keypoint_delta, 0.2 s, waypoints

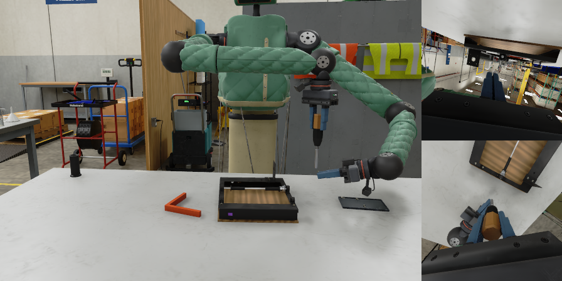R 360 195 1128, 1 100 -1, -58 1 81, 31. L 380 366 1125, -90 25 36, -37 -2 -93, 2. Camera 475, 0 21 98, 100 0 0

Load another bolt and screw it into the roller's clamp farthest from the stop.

R501499500494500509504500492 L499502501500498504497498496
